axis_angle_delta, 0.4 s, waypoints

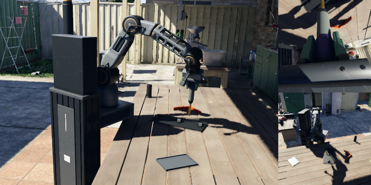R 272 -415 244, 45 19 -87, -22 97 9, 35. Base. Camera -1045 -1083 571, 77 59 -25, 62 -79 3

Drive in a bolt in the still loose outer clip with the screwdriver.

position: 1.9 9.8 1.5; rotation: -0.26 0.14 0.96 26.2; gripper: 0.0
base: 0.0 0.0 0.0
